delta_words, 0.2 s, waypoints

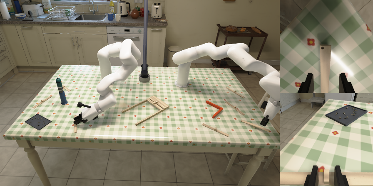R -402 860 936, -86 45 -24, -27 0 96, 24. L 778 805 876, -2 100 3, -70 0 -71, 38. Camera 891, 0 57 82, 100 -1 0

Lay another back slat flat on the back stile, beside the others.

R left 1 up 1 tipright 1 L right 0
